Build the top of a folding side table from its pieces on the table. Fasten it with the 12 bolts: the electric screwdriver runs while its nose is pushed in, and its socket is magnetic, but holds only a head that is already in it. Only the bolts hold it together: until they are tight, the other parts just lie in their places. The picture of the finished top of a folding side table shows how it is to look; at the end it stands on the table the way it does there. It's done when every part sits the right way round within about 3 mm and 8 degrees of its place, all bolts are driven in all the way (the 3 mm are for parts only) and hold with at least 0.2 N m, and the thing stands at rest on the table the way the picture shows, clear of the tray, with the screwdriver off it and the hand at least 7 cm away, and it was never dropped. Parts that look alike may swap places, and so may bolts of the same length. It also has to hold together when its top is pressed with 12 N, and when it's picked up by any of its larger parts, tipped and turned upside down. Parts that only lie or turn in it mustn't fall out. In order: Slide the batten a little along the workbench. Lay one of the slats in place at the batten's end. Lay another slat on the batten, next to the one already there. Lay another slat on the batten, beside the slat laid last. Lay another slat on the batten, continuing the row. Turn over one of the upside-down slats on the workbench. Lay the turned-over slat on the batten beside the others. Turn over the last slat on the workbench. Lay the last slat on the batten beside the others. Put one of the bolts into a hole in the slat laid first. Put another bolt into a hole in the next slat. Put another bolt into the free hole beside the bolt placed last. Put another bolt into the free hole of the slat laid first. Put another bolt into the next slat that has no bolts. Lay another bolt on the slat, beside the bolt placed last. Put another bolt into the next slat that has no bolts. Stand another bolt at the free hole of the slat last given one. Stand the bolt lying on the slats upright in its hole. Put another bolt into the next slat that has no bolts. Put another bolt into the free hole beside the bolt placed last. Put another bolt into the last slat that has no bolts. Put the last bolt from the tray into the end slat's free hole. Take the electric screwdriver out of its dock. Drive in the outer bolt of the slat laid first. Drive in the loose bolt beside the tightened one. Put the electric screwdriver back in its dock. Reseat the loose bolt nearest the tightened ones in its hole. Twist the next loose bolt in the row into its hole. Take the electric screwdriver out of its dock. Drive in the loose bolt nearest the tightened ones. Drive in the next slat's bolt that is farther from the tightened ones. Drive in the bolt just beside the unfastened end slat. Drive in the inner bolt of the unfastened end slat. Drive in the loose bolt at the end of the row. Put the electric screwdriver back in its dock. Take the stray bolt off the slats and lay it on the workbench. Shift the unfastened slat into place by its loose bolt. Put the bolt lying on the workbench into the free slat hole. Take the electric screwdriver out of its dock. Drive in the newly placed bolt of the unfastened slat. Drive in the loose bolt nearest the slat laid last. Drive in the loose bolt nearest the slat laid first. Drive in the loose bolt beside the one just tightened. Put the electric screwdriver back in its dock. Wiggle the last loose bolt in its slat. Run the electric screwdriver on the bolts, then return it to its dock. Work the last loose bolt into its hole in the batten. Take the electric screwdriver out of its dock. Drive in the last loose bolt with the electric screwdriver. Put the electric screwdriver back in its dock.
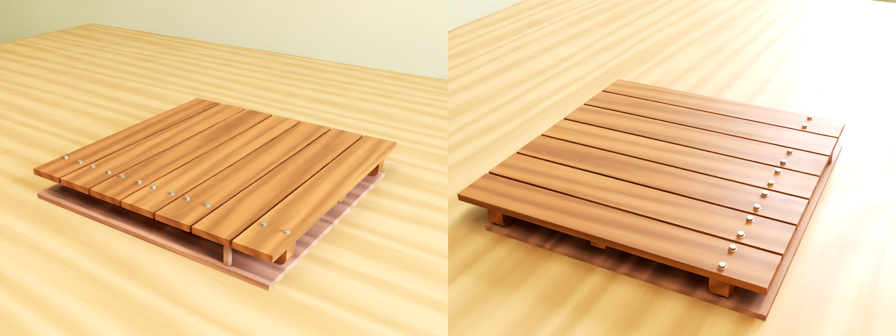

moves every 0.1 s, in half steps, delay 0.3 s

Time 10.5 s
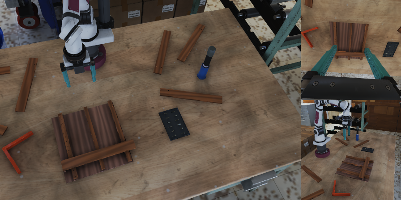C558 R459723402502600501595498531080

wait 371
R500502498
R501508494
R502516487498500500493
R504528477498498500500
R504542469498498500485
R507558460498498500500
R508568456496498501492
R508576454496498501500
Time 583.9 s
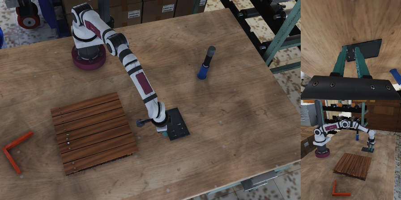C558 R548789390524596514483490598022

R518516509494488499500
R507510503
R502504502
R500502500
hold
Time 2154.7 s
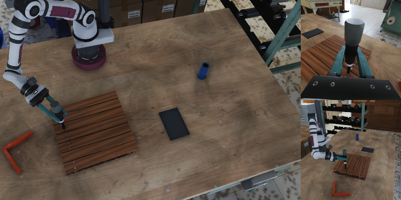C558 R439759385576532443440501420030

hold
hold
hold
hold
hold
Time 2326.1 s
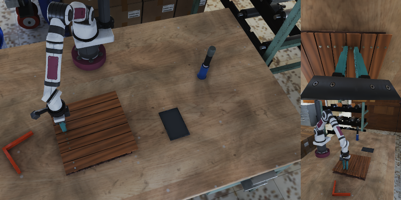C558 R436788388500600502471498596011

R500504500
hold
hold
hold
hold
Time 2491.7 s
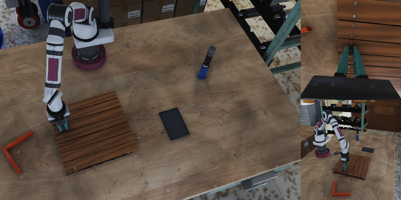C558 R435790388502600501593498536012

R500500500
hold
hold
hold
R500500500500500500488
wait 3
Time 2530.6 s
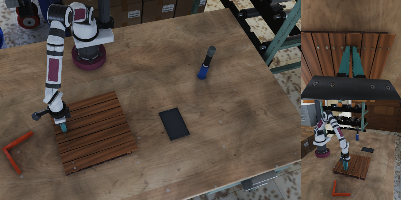C558 R436790388499600502471498596006

hold
hold
hold
hold
R500502500500500502500
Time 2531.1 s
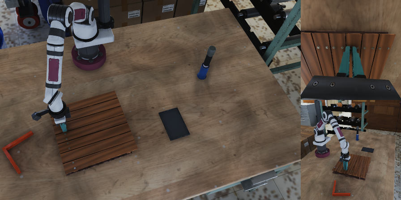C558 R436790388499600502471498596006

R500502500499500504500
R500502500497500507500
R500504500497500507500
R500504500499500506500
R500504502499500506500
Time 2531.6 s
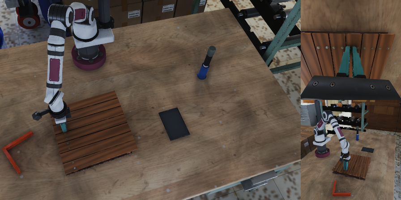C558 R436790388497600501471498596006

R500504502499500506500
R500504502499498504500
R500506502499500504500
R500506500499500506500
R500506500499500508500
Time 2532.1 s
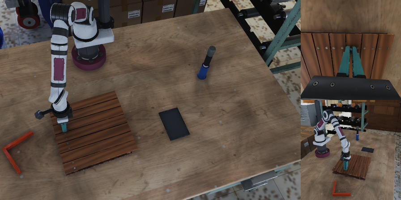C558 R436790388492600499471499596006

R502506500499500506500
R502506500499498506500
R502506500499498506500
R502506500499500506500
R502506500499500506500
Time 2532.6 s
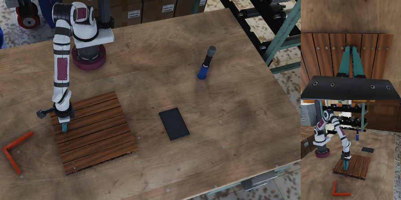C558 R436790388487599498471498596006

R500506500499500506500
R500506500499498504500
R502506500499498506500
R502506500499500506500
R500506500499500506500
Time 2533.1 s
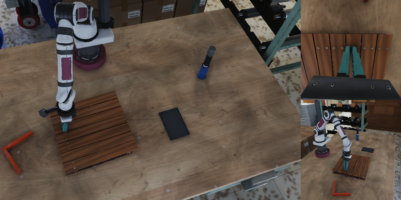C558 R436790388482598497471498596006

R500506502499498506500
R500506502497498507500
R500506502499500506500
R500506502499500506500
R500506502499500506500
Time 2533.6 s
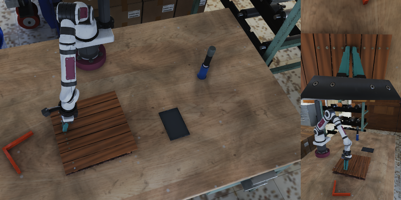C558 R436790388477597494471499596006

R500506502499500506500
R500506502501500506500
R500506502501500506500
hold
R500506502500500502500
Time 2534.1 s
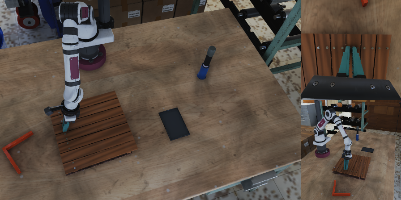C558 R436790388472596493471498596006

hold
hold
hold
hold
R500504502
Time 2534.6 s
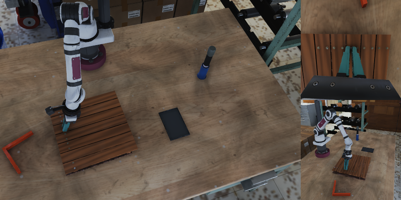C558 R436790388470595493472498596006

R500502502
hold
hold
hold
hold
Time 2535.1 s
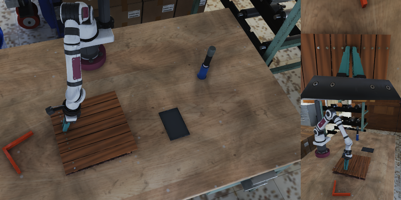C558 R436790388470595493472498596006

hold
R500502502500500500514
R500502502500500500505
hold
R500502502
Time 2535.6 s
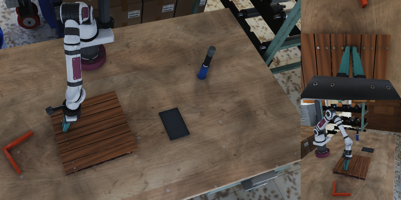C558 R436790388470595493472498596006

hold
hold
hold
hold
hold
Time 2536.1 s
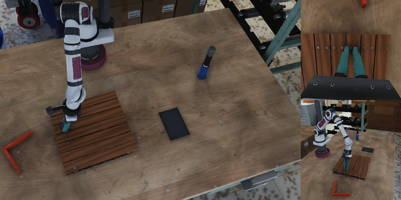C558 R436790389470595493472498596011

hold
hold
hold
R500500500501500496500
R500500500504500489500
R500500500505500483500
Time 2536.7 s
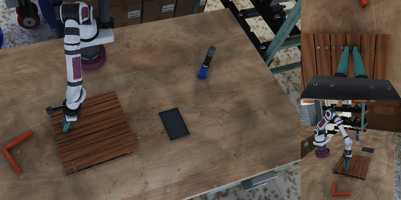C558 R436790389470595493472498596011

R500500500506500479500
R500500500508500474500
R500500500507500472500
R500500500505500481500
hold
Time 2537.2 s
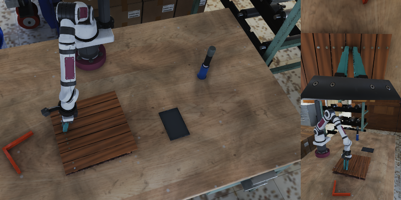C558 R436790389483599497471498596011

hold
hold
hold
hold
R498500498502500498500
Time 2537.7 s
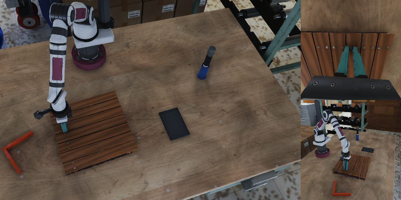C558 R436790389494600500471498596011

R496500499
R494500499501500496500
R491500497501500494500
R493502497501498494500
R496502499
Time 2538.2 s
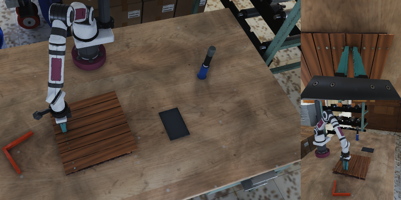C558 R435789388496600501471498596011

R498504500
hold
R500504500
hold
hold
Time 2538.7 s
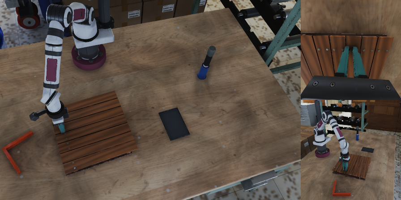C558 R434789388499600502470498595011

R500504500
hold
R500504500500500500489
hold
hold
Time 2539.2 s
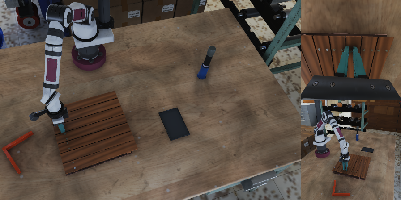C558 R434790388499600502470498595011

hold
hold
hold
hold
hold
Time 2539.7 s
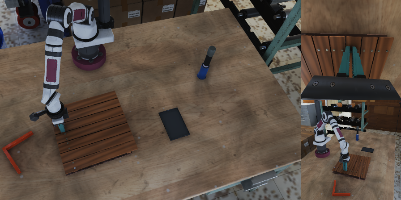C558 R434790388499600502470498596006

hold
hold
hold
R500500500502500498500
R500500500501500496500
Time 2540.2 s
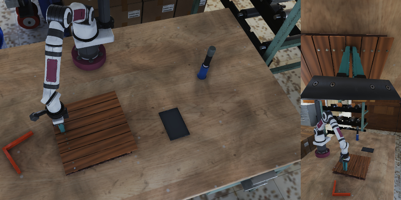C558 R434790388499600502470498596006

R500502500501500494500
R500502500501500494500
R500502500501500494500
R500502500503500493500
hold
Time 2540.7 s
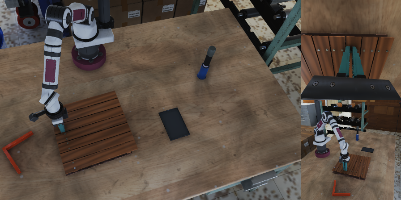C558 R434790388502600503470498595006

R500504500501500496500
R500504500503500493500
R500504500503500493500
R500504500503500493500
R500504500503502493500
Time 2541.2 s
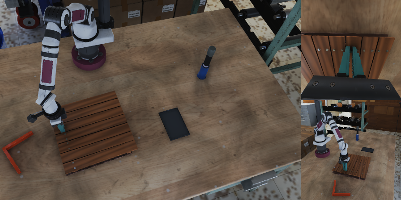C558 R434790388506600504470498595006

R500504500503502493500
R500504500501500494500
R500504500501500494500
R500504500503500493500
R500504500503500493500
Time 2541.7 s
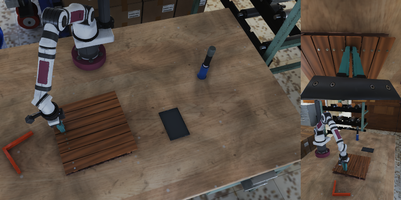C558 R434790388512599506470498595006

R500504500503500493500
R500504500503500493500
R500504500503500493500
R500504500501500494500
R500504500501502494500
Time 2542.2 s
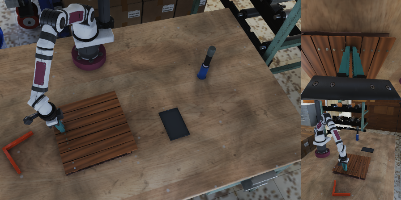C558 R434790388517598507470498595006

R500504500503500493500
R500504500503500493500
R500504500501500494500
R500504500501500494500
R500504500503500493500
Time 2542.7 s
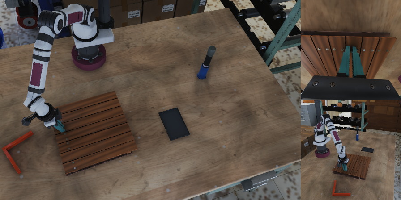C558 R434790388522597509470498595006

R500504498503500493500
hold
R500504500501502494500
hold
hold
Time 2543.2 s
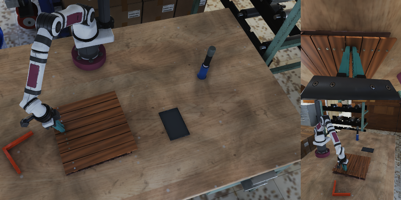C558 R434789388527596511470498595006

hold
hold
hold
hold
R500502498
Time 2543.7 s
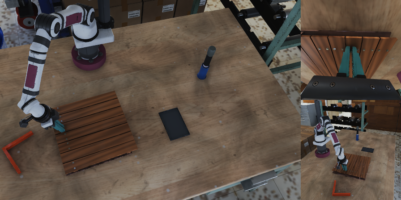C558 R434789388529595511470498595006

R500500500
hold
hold
hold
hold
